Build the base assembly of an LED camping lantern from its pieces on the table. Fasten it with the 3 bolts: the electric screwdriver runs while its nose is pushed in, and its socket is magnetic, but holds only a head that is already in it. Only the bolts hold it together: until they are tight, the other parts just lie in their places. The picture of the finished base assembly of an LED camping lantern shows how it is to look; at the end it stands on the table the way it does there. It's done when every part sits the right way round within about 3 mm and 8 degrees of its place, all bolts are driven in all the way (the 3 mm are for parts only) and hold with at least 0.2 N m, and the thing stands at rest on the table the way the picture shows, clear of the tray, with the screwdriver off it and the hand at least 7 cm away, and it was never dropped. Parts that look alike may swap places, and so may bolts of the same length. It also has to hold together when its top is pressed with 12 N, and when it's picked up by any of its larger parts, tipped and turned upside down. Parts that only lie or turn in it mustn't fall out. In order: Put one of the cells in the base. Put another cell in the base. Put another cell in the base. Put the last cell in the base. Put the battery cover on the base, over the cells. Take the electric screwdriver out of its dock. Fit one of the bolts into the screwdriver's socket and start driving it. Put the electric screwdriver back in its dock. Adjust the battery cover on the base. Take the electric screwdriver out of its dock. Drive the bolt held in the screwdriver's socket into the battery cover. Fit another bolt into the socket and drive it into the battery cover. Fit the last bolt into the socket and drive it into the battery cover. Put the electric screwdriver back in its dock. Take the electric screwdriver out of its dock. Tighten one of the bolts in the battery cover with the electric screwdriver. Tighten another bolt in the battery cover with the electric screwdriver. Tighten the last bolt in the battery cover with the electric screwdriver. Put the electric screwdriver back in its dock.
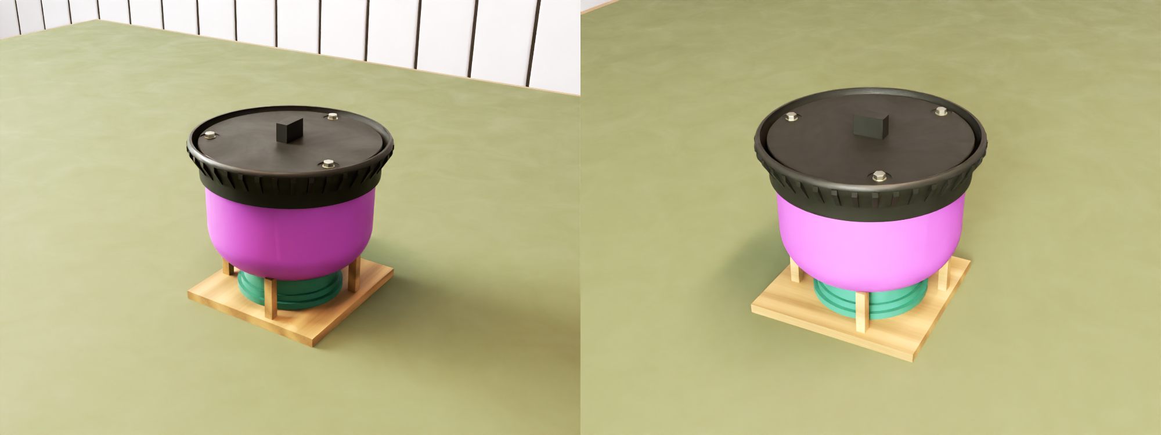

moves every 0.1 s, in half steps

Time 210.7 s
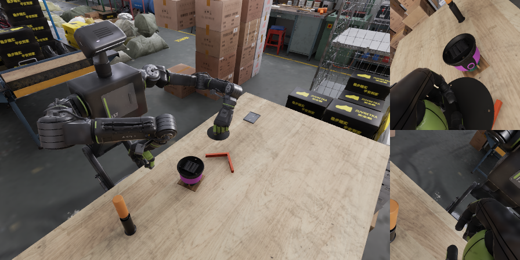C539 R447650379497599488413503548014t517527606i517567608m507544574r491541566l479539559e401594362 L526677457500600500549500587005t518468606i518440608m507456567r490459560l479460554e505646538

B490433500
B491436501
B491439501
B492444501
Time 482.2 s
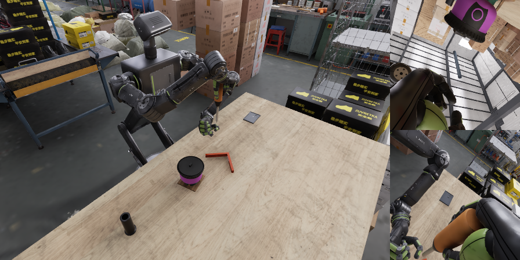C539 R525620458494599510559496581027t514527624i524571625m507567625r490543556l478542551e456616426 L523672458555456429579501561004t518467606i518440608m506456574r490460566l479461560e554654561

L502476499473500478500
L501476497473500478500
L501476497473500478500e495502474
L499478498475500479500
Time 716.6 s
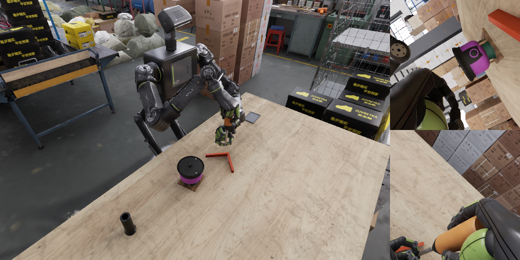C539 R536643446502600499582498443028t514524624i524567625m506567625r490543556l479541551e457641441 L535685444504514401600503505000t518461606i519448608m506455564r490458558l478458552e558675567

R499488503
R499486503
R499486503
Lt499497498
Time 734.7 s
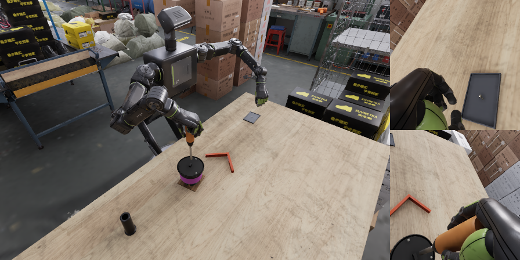C539 R493642417503600503599497514028t515524624i524567625m506567625r490543556l479541551e419642438 L603701558499600500496500600002t518466606i518440608m506457574r490460566l479461560e568630643

hold
L499498503
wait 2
Ri498489497
hold
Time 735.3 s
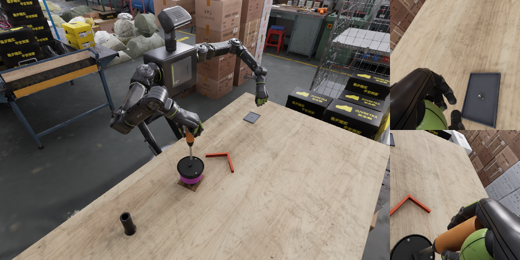C539 R493642417503600503599497514028t515524624i524567625m506567625r490543556l479541551e419642438 L603701559499600500497500600002t518466606i518440608m506457574r490460566l479461560e568630644

hold
hold
Rt502522494
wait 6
Rt501522493
hold
hold
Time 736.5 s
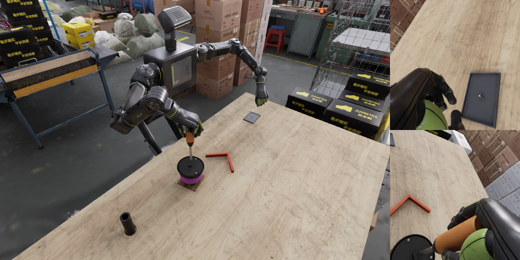C539 R493642417503600503599497514028t514524624i523567625m506567625r490543556l479541551e419642438 L603701559499600500497500600002t518466606i518440608m506457574r490460566l479461560e568630643

hold
hold
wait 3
Rt503521494
hold
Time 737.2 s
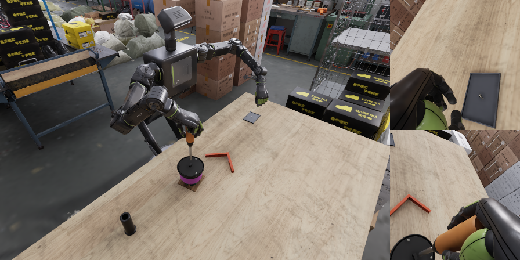C539 R493642417503600503599497514028t514524624i523567625m506567625r490543556l479541551e419642438 L603701559499600500497500600002t518466606i518440608m506457574r490460566l479461560e568630643

hold
hold
hold
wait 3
L499494496500510500500
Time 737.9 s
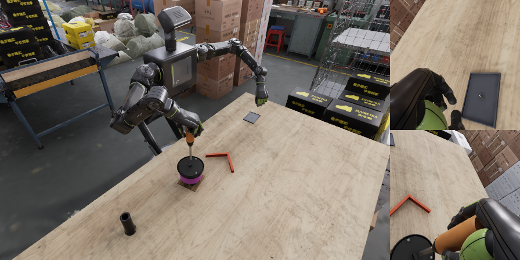C539 R493642417503600503599497514028t515524624i523567625m506567625r490543556l479541551e419642438 L603701559499600500497500600002t518466606i518440608m506457574r490460566l479461560e568630643

Rt502521494 L497492493501522502500
L495496487500530504500
L494504485500534506500
L493510486500536506500
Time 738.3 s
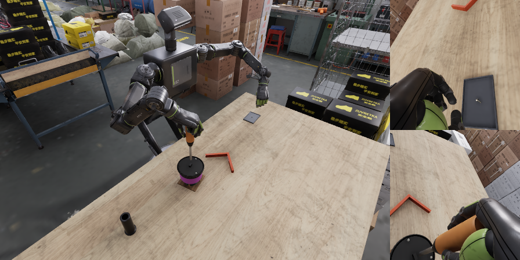C539 R493642417503600503599497514028t515524624i523567625m506567625r490543556l479541551e419642438 L603701556496600501521500598002t518466606i518440608m506457574r490460566l479461560e571631638

L493512486500536506500
L493512488502536506500
L494514489504536505500
L494516489504536505500
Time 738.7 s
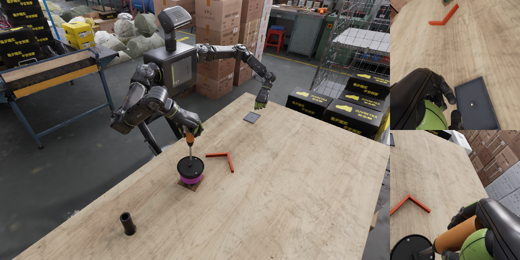C539 R493642417503600503599497514028t515524624i523567625m506567625r490543556l479541551e418642438 L601704553493600503543500590002t518466606i518440608m506457574r490460566l479461560e576635629

Rt501521494 L494516489502536506500e521510447
L491516488502536506500
L493516488503536503500
L493516488505536502500
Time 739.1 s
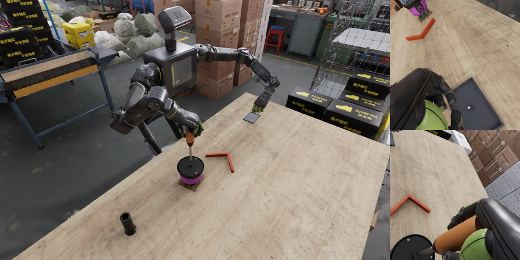C539 R493642417503600503599497514028t514524624i523567625m506567625r490543556l479541551e418642438 L600708550491599508568500573002t518466606i518440608m506457574r490460566l479461560e580638618

L494516489505536502500
Rt502521494 L494516489505536502500
L491516488505536502500
L491514488506536504500
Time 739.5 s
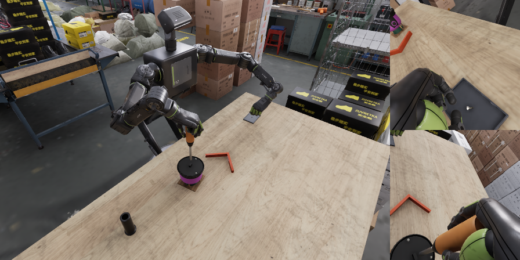C539 R493642417503600503599497514028t514524624i523567625m506567625r490543556l479541551e418642438 L599712548491599514586500551002t518466606i518440608m506457574r490460566l479461560e582641606

L493514488505536502500
L494514489505532502500
L495514491504528500500
L496508495503518501500
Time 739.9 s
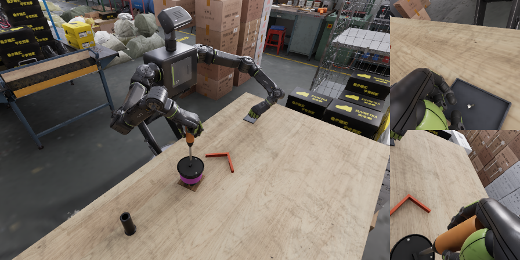C539 R493642417503600503599497514028t514524624i523567625m506567625r490543556l479541551e418642438 L598715545494598519595500531002t518466606i518440608m506457574r490460566l479461560e582643594

hold
hold
hold
hold
Rt503521494
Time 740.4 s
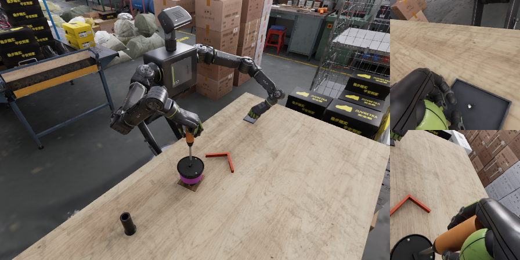C539 R493642417503600503599497514028t514524624i523567625m506567625r490543556l479541551e418642438 L598715545493598520595501530002t518466606i518440608m506457574r490460566l479461560e582643593

hold
hold
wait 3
Rt502521494
L497502510499502498500
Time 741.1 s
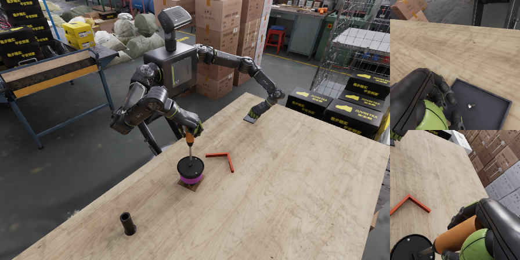C539 R493642417503600503599497514028t515524624i523567625m506567625r490543556l479541551e418642438 L598715545493598520595501530002t518466606i518440608m506457574r490460566l479461560e582643593

L493506522499506498500
L490508529500506500500
L489508528500506500500
L493512522
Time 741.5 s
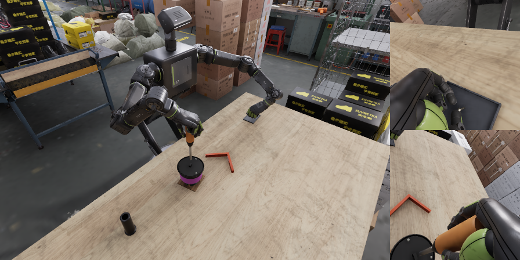C539 R493642417503600503599497514028t515524624i523567625m506567625r490543556l479541551e418642438 L596717549495598520596500526002t518466606i518440608m506457574r490460566l479461560e582643597

Rt501521494 L496514512
L498510505
Ri499489497
hold
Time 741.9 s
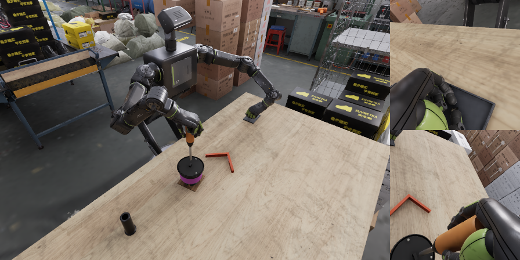C539 R493642417503600503599497514028t514524624i524567625m506567625r490543556l479541551e418642438 L596720551495598520597500525002t518466606i518440608m506457574r490460566l479461560e582644598

Rt502521494
hold
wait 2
L498500501
hold
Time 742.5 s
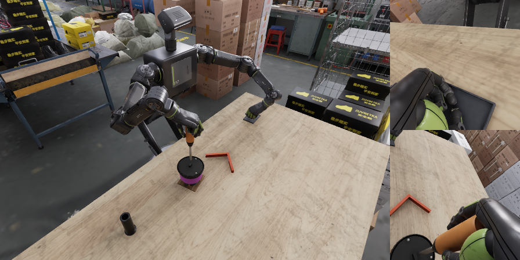C539 R493642417503600503599497514028t514524624i524567625m506567625r490543556l479541551e418642438 L596720551495598520597500525002t518466606i518440608m506457574r490460566l479461560e582644598

L498500501
Rt503521494 L498500501
hold
L499500503
L499502503
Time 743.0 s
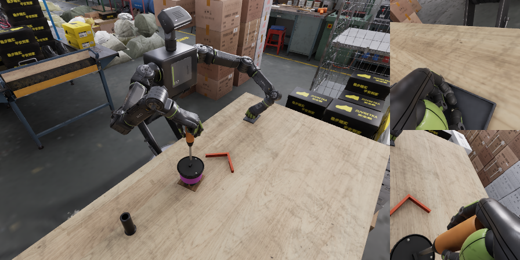C539 R493642417503600503599497514028t515524624i524567625m506567625r490543556l479541551e418642438 L596720551495598520597500525002t518466606i518440608m506457574r490460566l479461560e581645598

hold
L498500501t500498500i500502500
Lt500496500i500505500
hold
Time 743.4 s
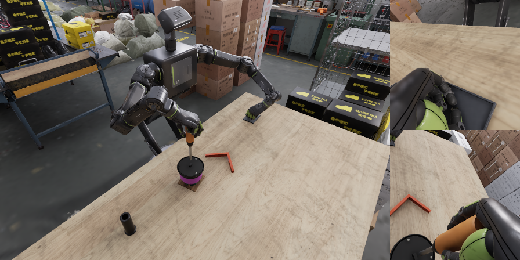C539 R493642417503600503599497514028t515524624i524567625m506567625r490543556l479541551e418642438 L596721551495598520597500525000t518464606i518442608m506457574r490460566l479461560e581645597

Lt500497500i501505500
Li501505500
hold
L498500501t500501500i500501499
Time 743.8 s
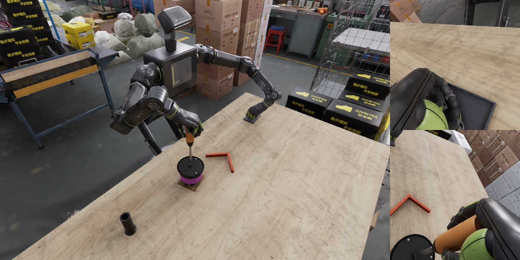C539 R493642417503600503599497514028t515524624i524567625m506567625r490543556l479541551e418642438 L595721551495598520597500525000t518461606i519448608m506457574r490460566l479461560e581645597

Lt500498499i500503498m500500499r500499499l500500499
Lt500497498i500504498m500500497r500500497l501500497
L499500503
Lm500500497r500500497
